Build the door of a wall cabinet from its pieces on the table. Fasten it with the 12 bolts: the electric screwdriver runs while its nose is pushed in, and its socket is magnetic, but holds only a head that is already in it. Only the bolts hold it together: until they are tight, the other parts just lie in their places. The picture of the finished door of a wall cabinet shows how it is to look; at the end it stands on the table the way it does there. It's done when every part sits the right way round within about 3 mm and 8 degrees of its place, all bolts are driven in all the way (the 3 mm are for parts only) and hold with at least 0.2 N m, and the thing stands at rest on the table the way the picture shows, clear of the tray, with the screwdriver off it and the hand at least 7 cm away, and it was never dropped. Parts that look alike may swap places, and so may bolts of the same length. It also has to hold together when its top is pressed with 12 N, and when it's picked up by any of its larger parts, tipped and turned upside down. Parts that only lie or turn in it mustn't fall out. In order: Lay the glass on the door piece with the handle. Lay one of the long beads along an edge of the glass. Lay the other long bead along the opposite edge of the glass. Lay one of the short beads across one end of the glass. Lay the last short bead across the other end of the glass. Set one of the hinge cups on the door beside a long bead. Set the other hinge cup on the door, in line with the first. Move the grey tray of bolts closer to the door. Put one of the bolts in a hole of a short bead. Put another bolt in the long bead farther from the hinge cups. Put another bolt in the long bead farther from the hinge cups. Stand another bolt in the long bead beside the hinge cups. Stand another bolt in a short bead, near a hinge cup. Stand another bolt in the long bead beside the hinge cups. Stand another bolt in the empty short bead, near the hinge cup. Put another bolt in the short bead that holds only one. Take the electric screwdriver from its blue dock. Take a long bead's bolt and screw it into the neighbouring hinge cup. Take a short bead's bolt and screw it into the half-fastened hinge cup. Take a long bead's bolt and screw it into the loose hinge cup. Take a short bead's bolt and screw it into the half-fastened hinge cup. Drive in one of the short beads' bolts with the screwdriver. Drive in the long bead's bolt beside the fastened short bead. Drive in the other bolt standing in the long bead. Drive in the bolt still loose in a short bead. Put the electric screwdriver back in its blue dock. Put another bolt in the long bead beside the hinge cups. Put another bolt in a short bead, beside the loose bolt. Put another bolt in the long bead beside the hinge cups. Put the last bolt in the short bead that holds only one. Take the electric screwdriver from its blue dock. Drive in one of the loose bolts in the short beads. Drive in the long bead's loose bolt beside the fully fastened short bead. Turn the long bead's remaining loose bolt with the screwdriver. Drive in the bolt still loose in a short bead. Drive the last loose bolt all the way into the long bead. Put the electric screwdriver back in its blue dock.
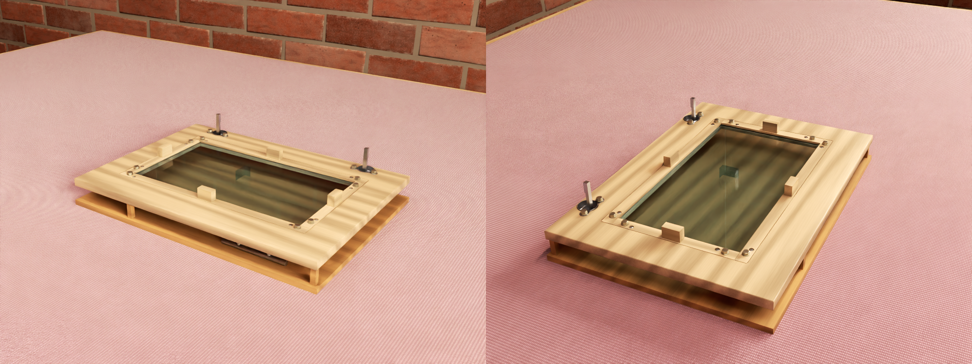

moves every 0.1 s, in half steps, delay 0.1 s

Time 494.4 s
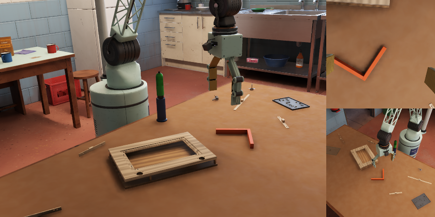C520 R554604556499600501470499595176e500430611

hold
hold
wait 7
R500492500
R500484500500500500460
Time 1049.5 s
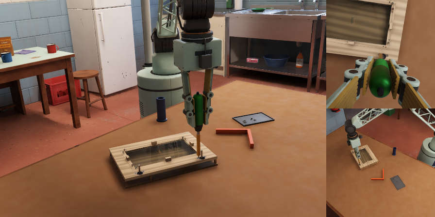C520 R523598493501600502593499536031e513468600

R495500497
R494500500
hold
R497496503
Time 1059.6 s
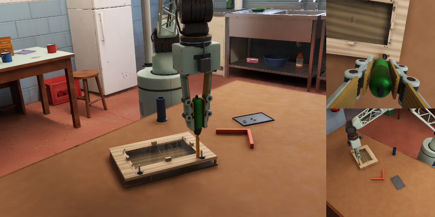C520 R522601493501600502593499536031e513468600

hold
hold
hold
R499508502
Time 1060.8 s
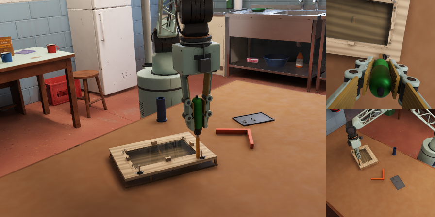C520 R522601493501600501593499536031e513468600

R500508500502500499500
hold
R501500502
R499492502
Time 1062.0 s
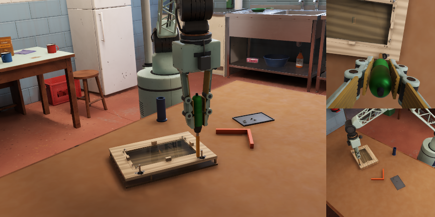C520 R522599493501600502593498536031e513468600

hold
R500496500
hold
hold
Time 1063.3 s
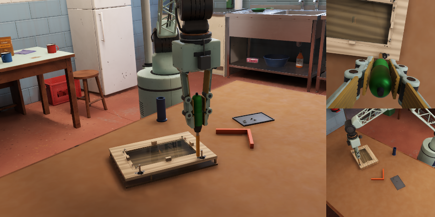C520 R522599493501600502593498536031e513468600

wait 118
R501494502
R501488502
R501478502
R502470501
R504466507
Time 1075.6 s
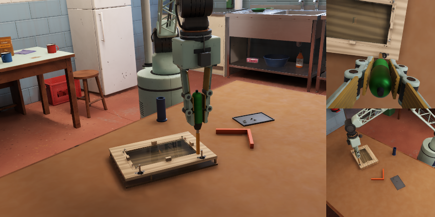C520 R523595493501600502593498536031e513467602

R504472513
R510494526502500501500
R515514535504500501500
R513520530504500501500
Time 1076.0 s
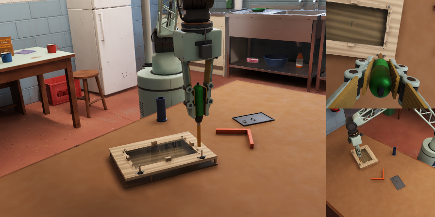C520 R524593497501600503593498536031e513464604

R508514519
hold
hold
hold
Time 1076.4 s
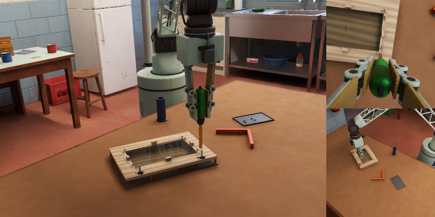C520 R526596500500600504593498536031e514463605

hold
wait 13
R497496505498500499500
R495494510495500497500
R487492518487500491500
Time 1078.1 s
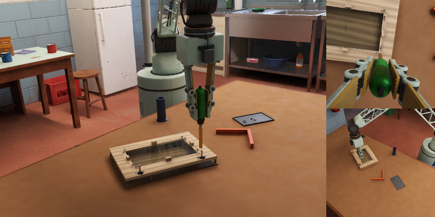C520 R526596501501600504593498536031e514462606

R480498531481498485500
R474498539476498482500
R472498539474500481500
R476500532481500485500
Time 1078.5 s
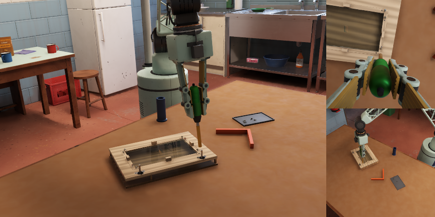C520 R522595506510599491593494537031e508451617

R485502519489500491500
R494506508
hold
R500498500500500500500
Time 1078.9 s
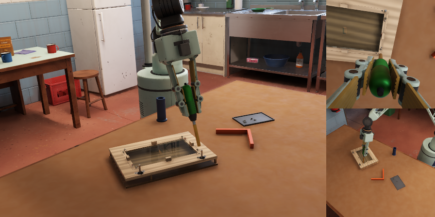C520 R519596511518596480592491538031e503445624

R500498500
hold
hold
hold
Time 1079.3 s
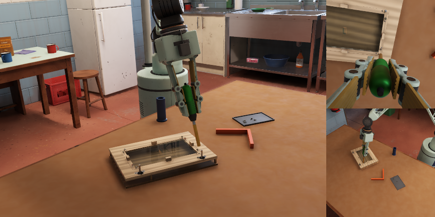C520 R519596511518596480592491538031e503445624

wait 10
R499500502
R498504507
R495508510
R496508514
R496508514
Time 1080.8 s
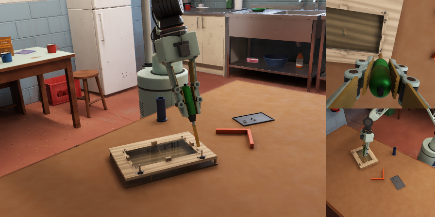C520 R518597512518596479592491538031e503445624

R496506507
R496506501
R500504500
R500502500
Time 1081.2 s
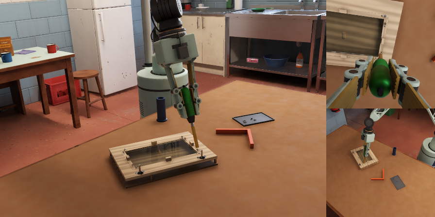C520 R518599514518596480592491538031e502445624

R500502500
R500504500
R502504499
R500502500
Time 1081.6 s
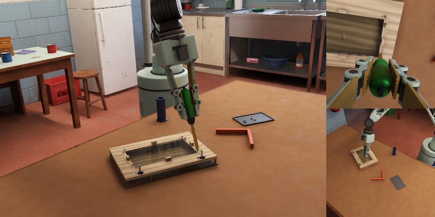C520 R518600514518596480592491538031e502445624

R500500500
hold
hold
hold
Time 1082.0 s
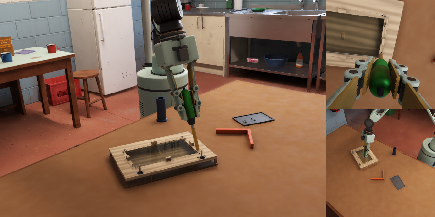C520 R518601513518596479592491538031e503445624

hold
hold
hold
hold
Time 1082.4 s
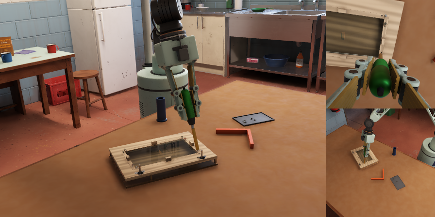C520 R518601513518596479592491538031e503445624

R501500502
R499500502
R497500505
hold
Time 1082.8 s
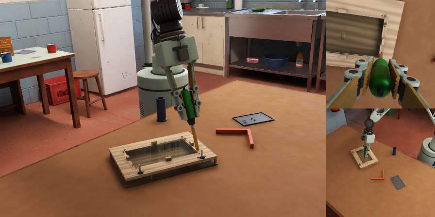C520 R518601514518596478592491538031e502445624

R499500502504500501500
hold
R500502500
R502500499
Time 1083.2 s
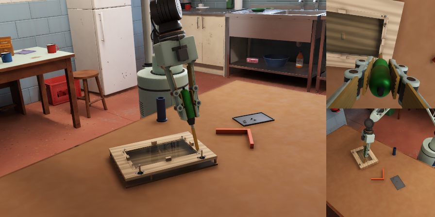C520 R518601514518596479592491538031e502445624

R503500497
hold
hold
R500500500
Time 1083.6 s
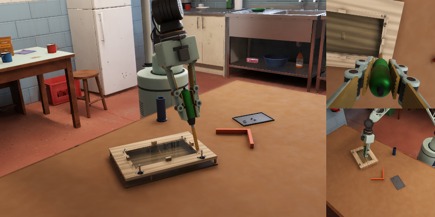C520 R518601513517596480592491538031e503446623

hold
hold
hold
hold
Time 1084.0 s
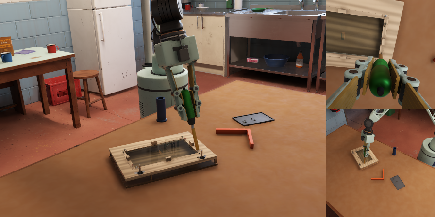C520 R518601513517596480592491538031e503446623

R501498502
R501492502
R498486501
R496478499
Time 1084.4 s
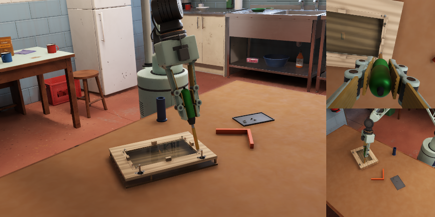C520 R518600513518596480592491538031e503445624

R496470499
R506468486506500505500
R522472460513500509500
R535482435519500515500
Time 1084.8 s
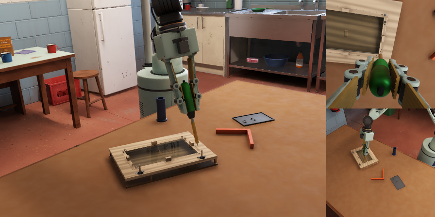C520 R519593510515598485592492537031e504446623

R540488424522500519500
R543496425520500517500
R539506434515500514500
R527514457507500508500
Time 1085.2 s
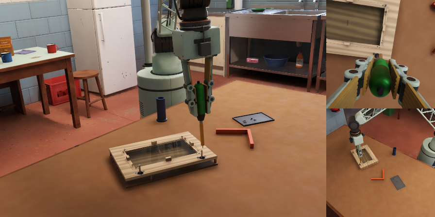C520 R527592495502600502593497536031e514464604

R513520482
R505518496
R501506502498500499500
hold
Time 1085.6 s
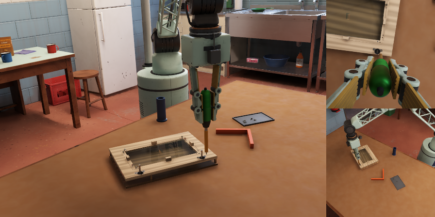C520 R529595493501600502593498536031e516468601

hold
hold
hold
hold
hold
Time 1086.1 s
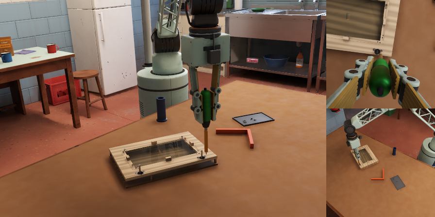C520 R529595493501600503593498536031e516468601

hold
hold
hold
hold
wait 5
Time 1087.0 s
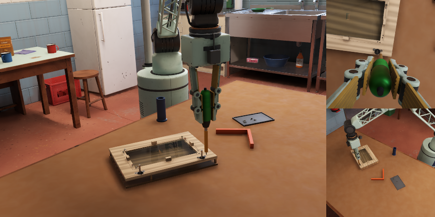C520 R529595493501600503593498536031e516468601

hold
hold
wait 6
R501500502
R500502506
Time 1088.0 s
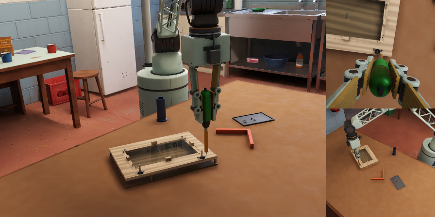C520 R529595493501600503593498536031e516468601

R497502511
R494504514
R495506512
R498504507
